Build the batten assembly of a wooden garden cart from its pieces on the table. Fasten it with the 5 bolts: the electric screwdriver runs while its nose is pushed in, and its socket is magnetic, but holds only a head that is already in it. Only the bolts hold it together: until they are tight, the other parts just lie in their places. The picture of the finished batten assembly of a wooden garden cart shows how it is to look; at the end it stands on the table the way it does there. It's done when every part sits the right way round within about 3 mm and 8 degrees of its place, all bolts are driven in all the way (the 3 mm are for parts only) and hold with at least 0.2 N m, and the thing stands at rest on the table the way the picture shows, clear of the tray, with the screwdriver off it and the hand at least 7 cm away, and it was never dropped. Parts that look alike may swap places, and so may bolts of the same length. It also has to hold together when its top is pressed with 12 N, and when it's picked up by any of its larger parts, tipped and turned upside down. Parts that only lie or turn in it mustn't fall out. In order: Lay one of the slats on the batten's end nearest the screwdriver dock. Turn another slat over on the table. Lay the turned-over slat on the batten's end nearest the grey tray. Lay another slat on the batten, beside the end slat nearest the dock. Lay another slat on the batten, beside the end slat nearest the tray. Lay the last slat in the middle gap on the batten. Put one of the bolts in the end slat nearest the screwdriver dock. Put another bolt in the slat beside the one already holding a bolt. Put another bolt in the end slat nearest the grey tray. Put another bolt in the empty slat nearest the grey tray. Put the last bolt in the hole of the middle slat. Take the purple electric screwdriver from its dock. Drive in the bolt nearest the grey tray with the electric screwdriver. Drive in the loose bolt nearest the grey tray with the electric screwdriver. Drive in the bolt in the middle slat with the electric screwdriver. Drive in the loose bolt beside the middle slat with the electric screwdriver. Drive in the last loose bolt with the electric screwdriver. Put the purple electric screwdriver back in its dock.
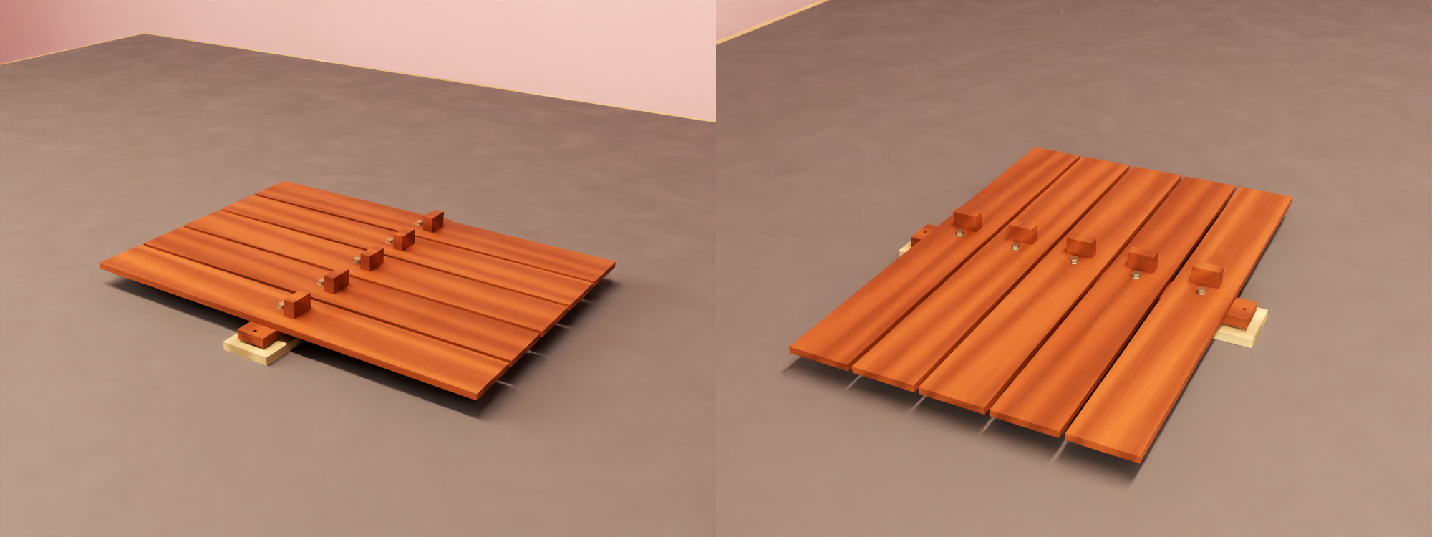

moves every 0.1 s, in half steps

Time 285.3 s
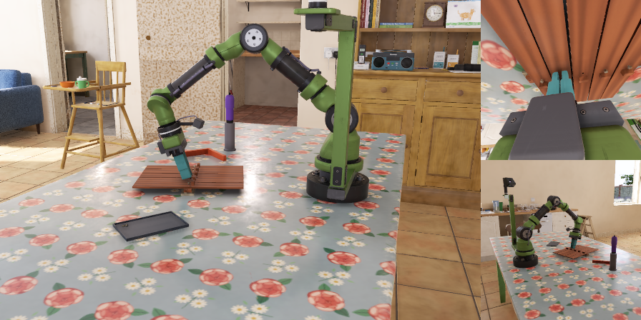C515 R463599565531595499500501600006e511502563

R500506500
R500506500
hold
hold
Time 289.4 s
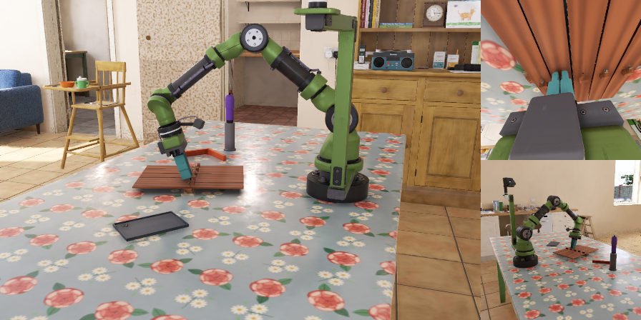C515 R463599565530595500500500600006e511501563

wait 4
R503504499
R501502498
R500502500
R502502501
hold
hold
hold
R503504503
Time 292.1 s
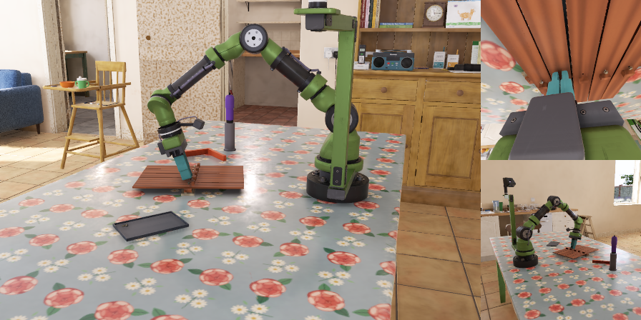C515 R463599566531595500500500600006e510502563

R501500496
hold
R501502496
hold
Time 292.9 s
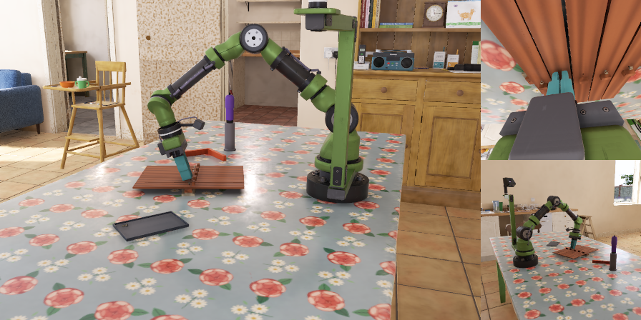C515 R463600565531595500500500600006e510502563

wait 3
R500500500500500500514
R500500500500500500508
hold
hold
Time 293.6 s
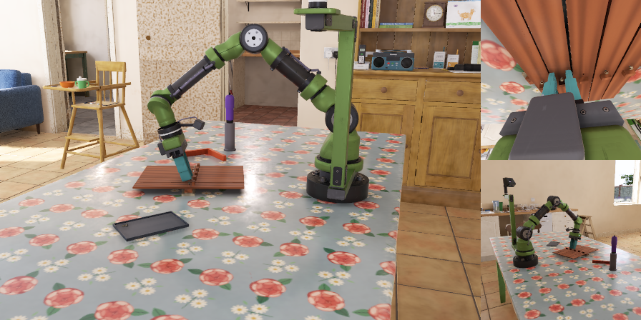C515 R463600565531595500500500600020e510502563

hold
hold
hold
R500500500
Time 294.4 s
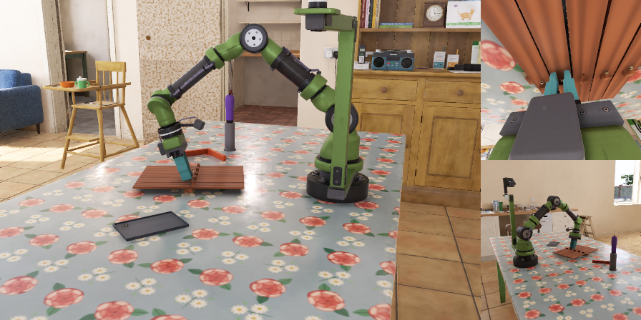C515 R463600565531595500500500600014e510502563

hold
hold
hold
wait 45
R500494500
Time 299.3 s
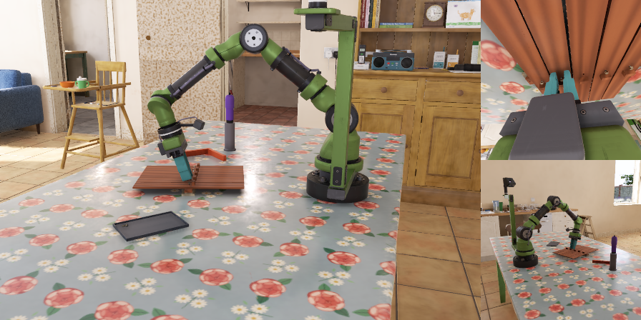C515 R463600565531595500500500600014e510502563

R499478496499500502500
R490466484500500506500
R475470459499500516500
R462480435500502525500
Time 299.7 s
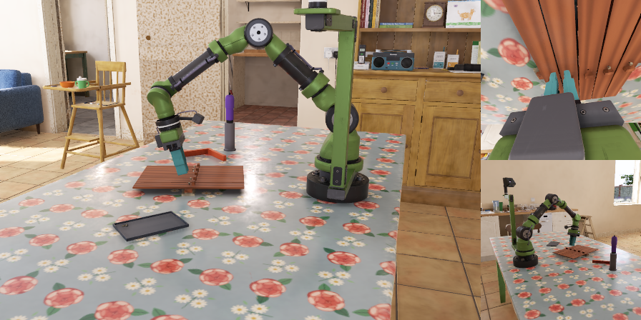C515 R460594559523597499500501600014e513498561

R451488417500502532500
R444494407501504536500
R443498402501504538500
R446498405501502538500
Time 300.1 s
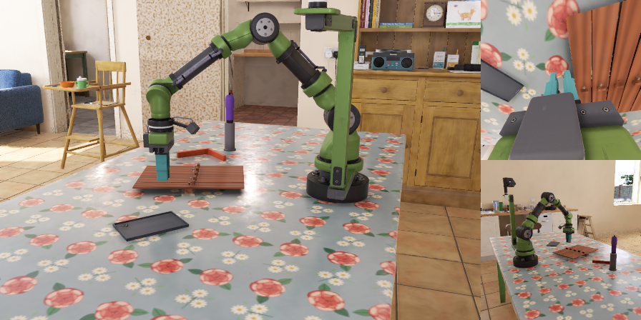C515 R448593539497600500503500600014e516495553

R449498408501502538500
R449498408501504538500
R448500408501504538500
R446502405501502538500
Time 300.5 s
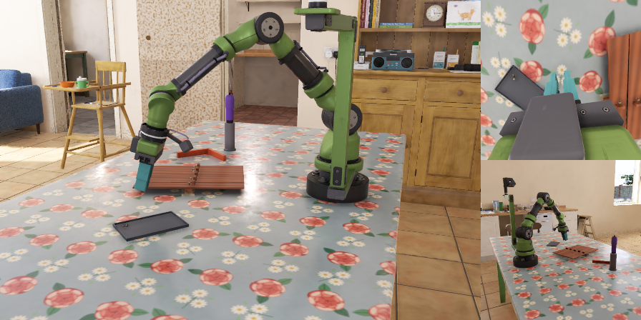C515 R438593520470595501505500600014e517495542

R447502403502502539500
R448500406502504539500
R452500413501502536500
R457500425502502532500e509532425
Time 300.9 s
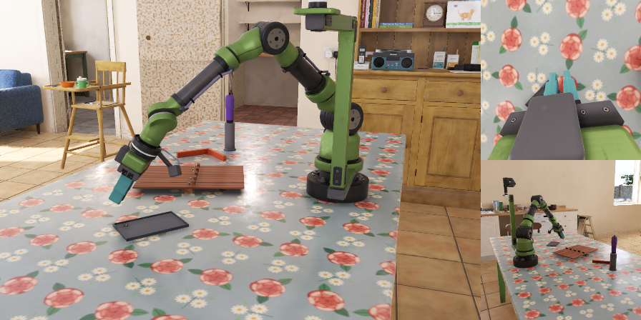C515 R427593500446584503507501600014e518500525

R465502438502502526500
R475506452502502520500e504530453
R488514473501502511500
R497518491500500506500
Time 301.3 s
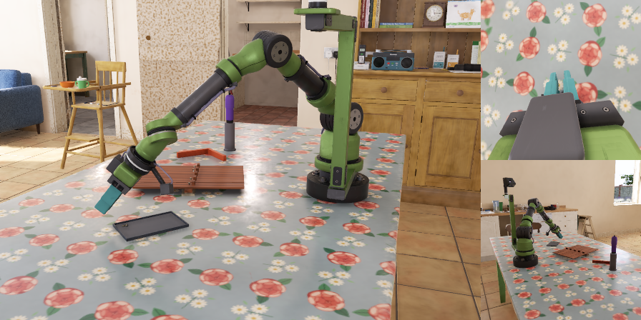C515 R423595492437577505508500600014e518506515

hold
R500504500
hold
hold
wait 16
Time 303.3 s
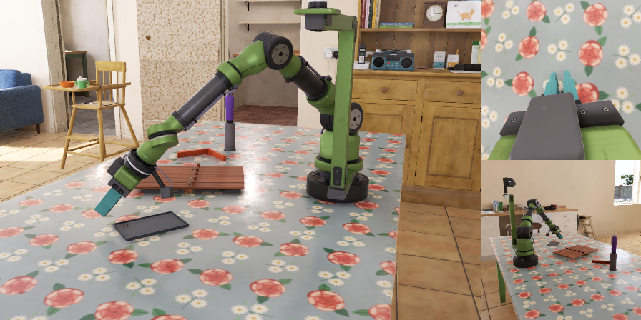C515 R423596492436577505508500600014e519507513

R502500501e499498502
R511502499502500507500e514496488
R521504500501500515500e523492482
R527506500503500518500e521490488
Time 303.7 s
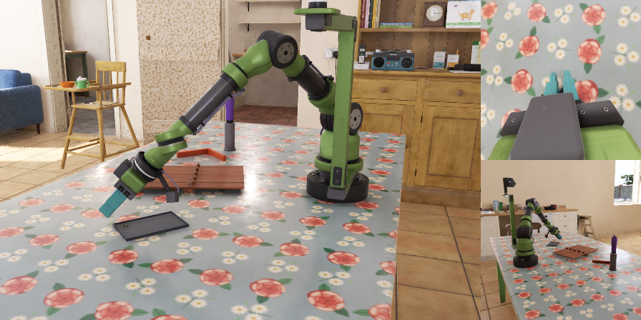C515 R426596492431572506508500600014e521506511

R525508500501500517500e511490499
R524508497501500517500e506492502
R523506499501500517500e504494501
R526508498501498517500e504498499
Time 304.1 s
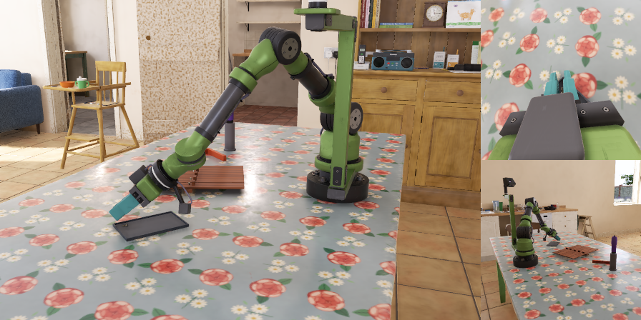C515 R431598492422562506508500600014e523505511

R527510496500498519500e501502498
R520514496500498515500
R509520497e487512500
R501520498
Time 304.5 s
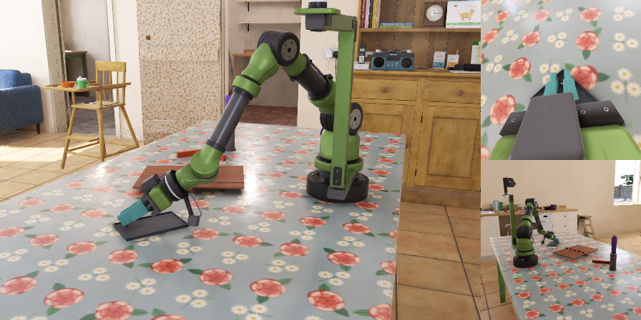C515 R434601491417556505506500600014e522506511

R498514499e486510506
hold
R500504500500500500500
hold
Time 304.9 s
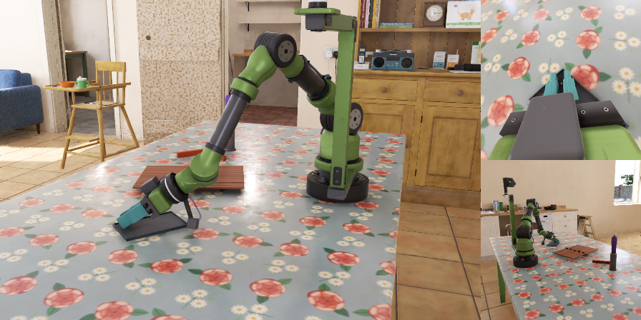C515 R434602491417555505507500600014e520507512

hold
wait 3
R500502500e494500506
R502500501
R502502501e492498512
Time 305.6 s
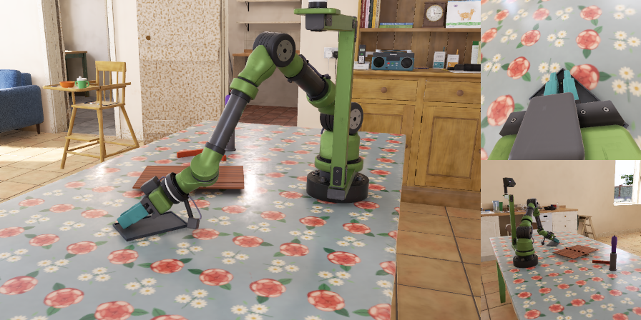C515 R434602491417556505507500600014e520507512

hold
hold
R500502500500500500496
hold
R500502500500500500496
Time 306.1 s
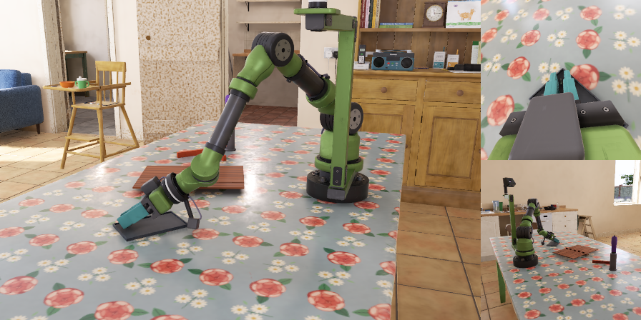C515 R434602491417555505507500600010e519507513

R500502500501500498505
R500502500501500498505
R500502500500500500505
R500502500500500500505
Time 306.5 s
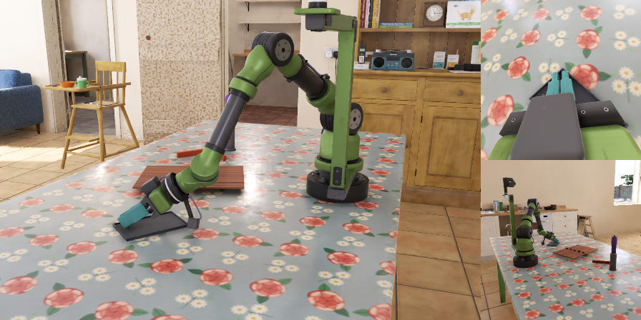C515 R434602491417556505507500600007e519507513

hold
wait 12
R502494501e496496511
R502476501e498484525
R502458507499500497500e502468539
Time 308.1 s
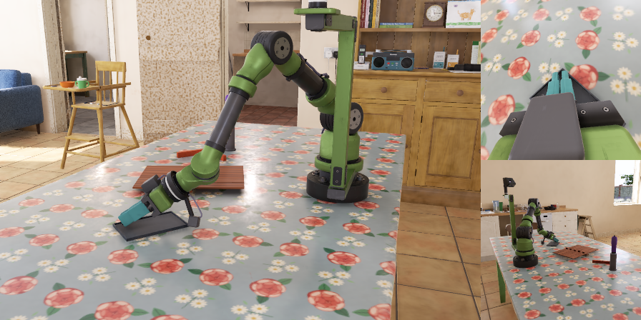C515 R435600491417556505507500600006e519505516

R510450522499500491500
R517458545500498481500
R523474572499498470500
R526488590499498464500
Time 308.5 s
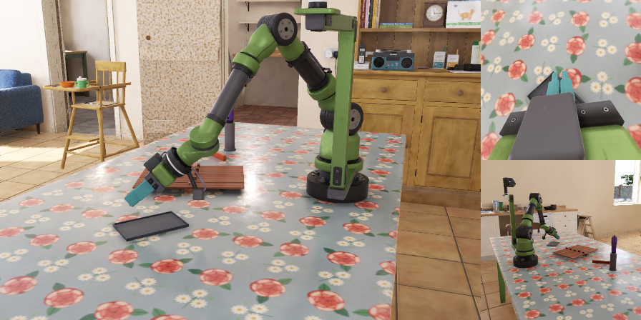C515 R438592501425566504506500600006e523495527

R525492592499498464500
R524494589498500466500
R524498589498500466500
R526502590499498464500
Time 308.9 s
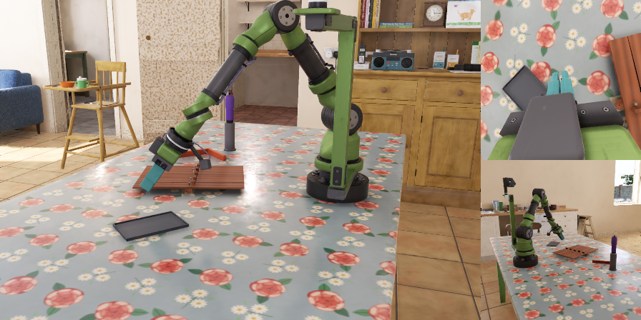C515 R443590520445583503505500600006e525488543

R528502595499496462500
R529500600498496460500
R529500601499496458500e495516595
R529502600499496458500
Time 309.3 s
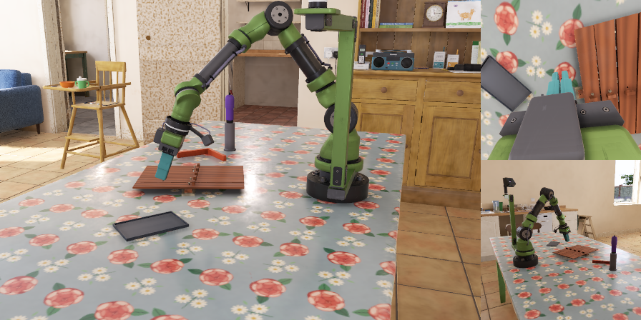C515 R449590541470596501503500600006e524489564

R530502602499498458500
R530500604499498458500
R529500601500496460500
R531502594501496463500
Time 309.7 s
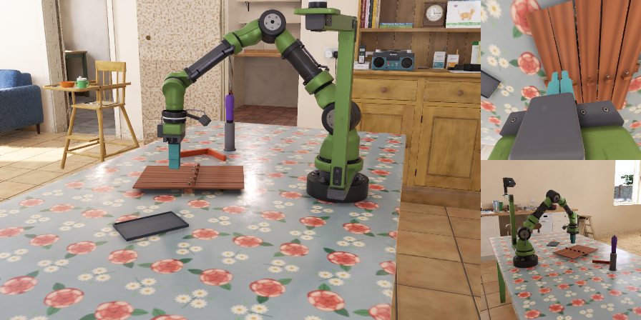C515 R456590562500600499501501600006e522494576

R529508581502498467500
R521518566500498473500
R514524542502498482500
R508528519501500492500
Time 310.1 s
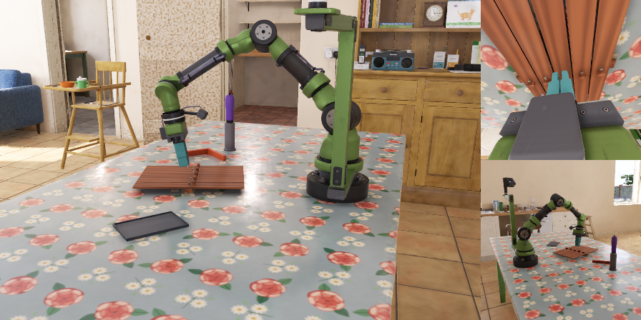C515 R460593576520598499500501600006e517500580

R503520505501500498500
R499510502e498506508
hold
hold
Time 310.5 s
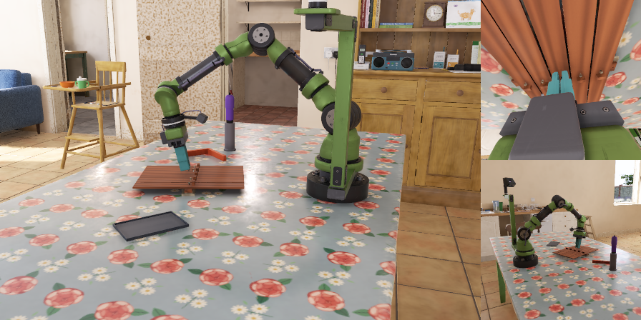C515 R461596577521598500500500600006e517502581

hold
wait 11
R503500499
R509504497
R516508497
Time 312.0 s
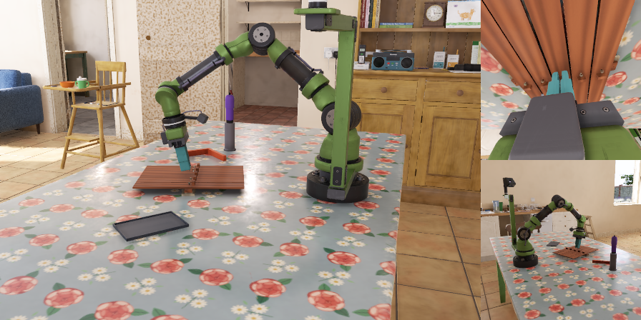C515 R462596576521598500500501600006e517502581

R513510498500498500500
R508508501
R502506501
R499506502
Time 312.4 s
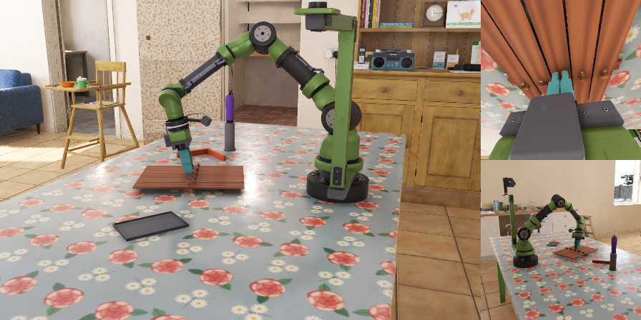C515 R463598576521598500499501600006e518501582

R499506502
R500508500
R503508499
R503506499
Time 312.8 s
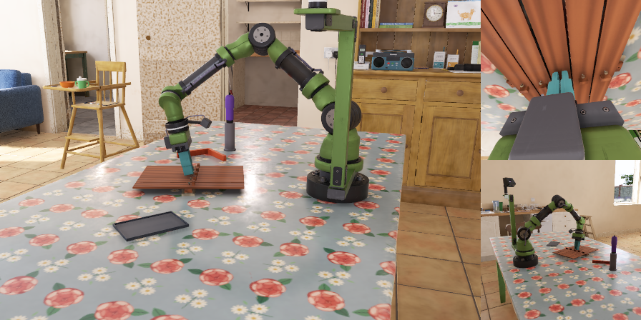C515 R463599576521598500499500600006e517502582

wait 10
R502502501
hold
R500502500
R500500500
hold
hold
R500502500
hold
hold
hold
hold
hold
hold
hold
hold
R502502501500500500514
R502502501500500500508
hold
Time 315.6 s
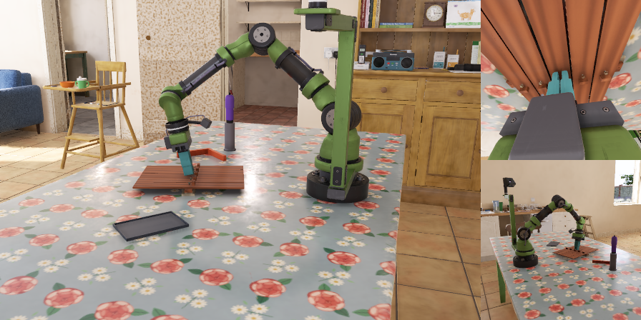C515 R463600576521598500499500600006e517502582

hold
hold
hold
hold
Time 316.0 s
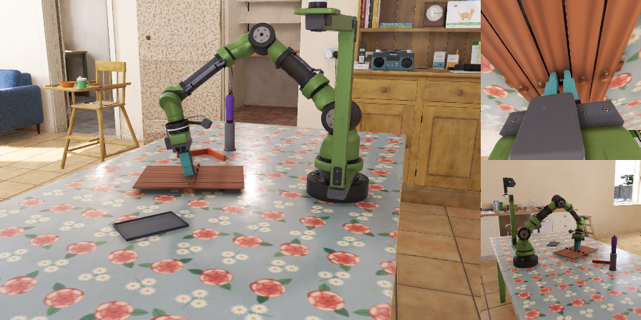C515 R464600576521598500499500600014e517502582

hold
hold
hold
hold
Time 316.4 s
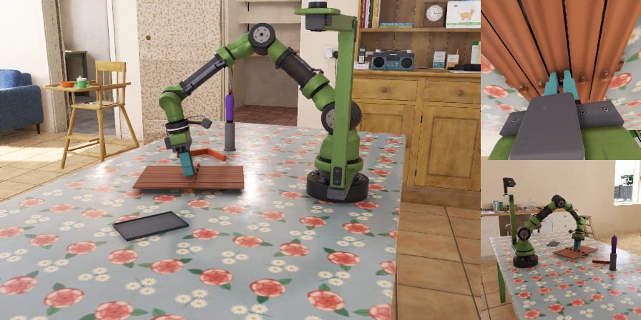C515 R464600576521598500499500600014e517502582

hold
hold
hold
hold
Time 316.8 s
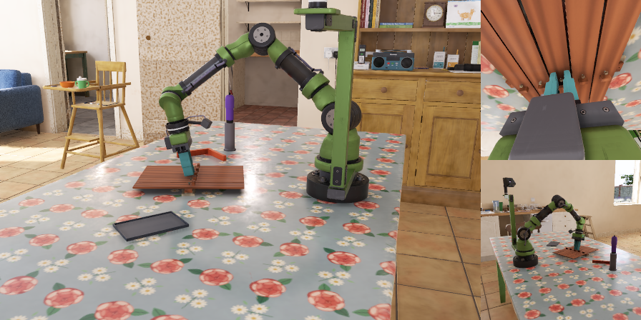C515 R464600576521598500499500600014e517502582

hold
hold
hold
hold
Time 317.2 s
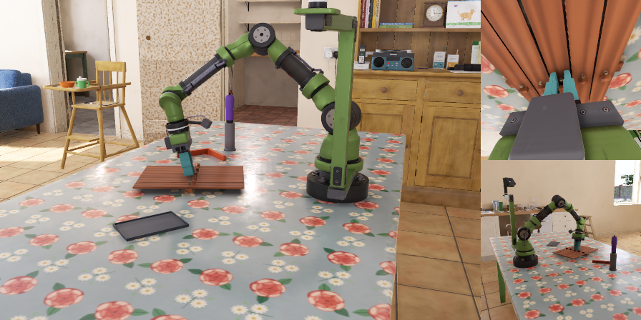C515 R464600576521598500499500600014e517502582

hold
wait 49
R500492500
R501474503
R500456506501504503540
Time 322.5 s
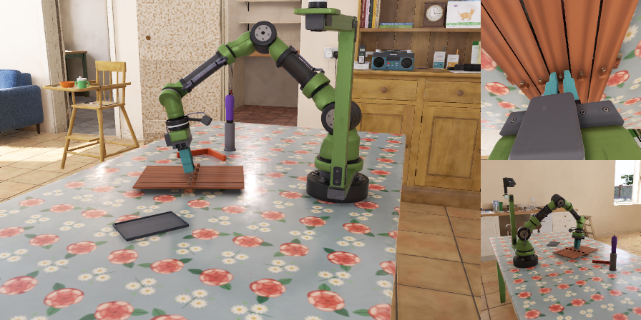C515 R464596577521598500499500600014e518501581

R500444515501512504540
R504442528503524511540
R513448552504542520540
R516456574509556526532
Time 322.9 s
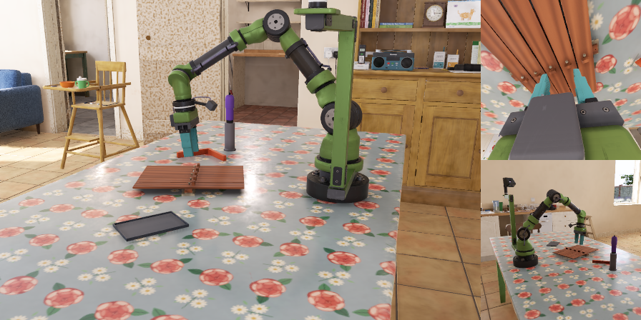C515 R465585585510600499522499597056e527493581

R514460588512566529500
R512460594514568530500
R513458597518570529500
R515456597523570528500e542474480
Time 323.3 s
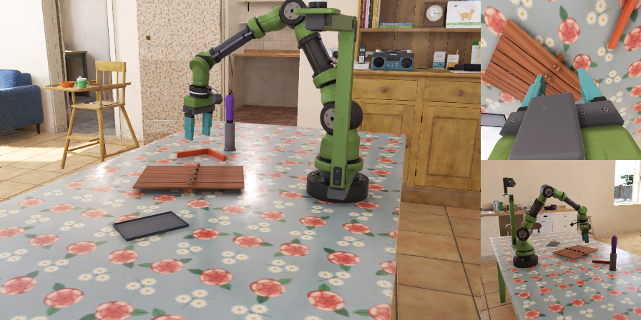C515 R468576605490599511567498574066e539485579

R519456598526570525500
R523456598527570519500
R522458595531570514500
R522458595534570511500
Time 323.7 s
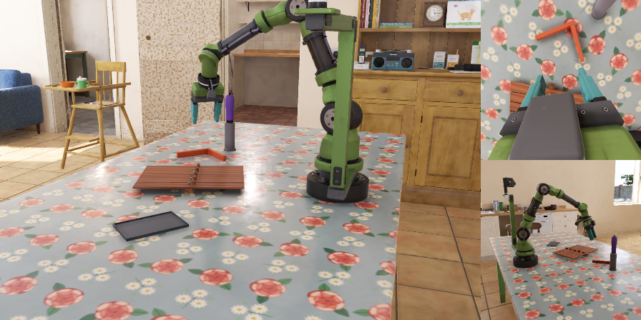C515 R473567626490592538595498530066e543482574

R525456598536570507500
R531454600534570505500
R534454599534570498500
R535460593533566496500
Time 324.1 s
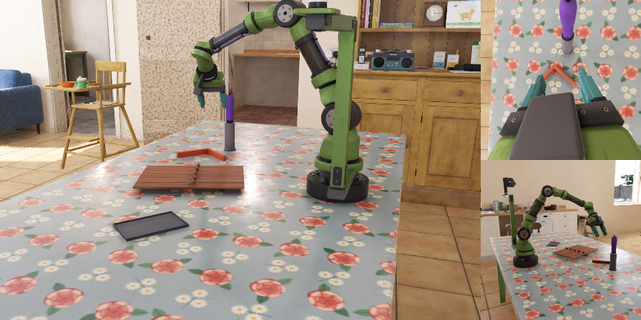C515 R479557647515579559598498479066e535485574

R533474586529558495500
R530492577523544495500
R525514558514526496500e471534533
R520526542507510498500
